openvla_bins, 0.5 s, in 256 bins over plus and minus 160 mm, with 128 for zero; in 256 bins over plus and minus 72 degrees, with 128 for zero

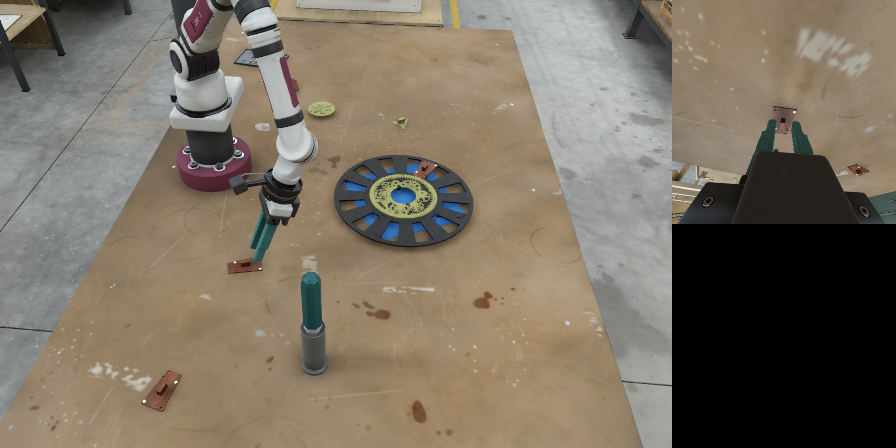R -152 48 1050, -36 74 56, 28 66 -69, 23. Camera 1563, 0 -72 -69

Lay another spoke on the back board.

115 142 137 128 131 131 72
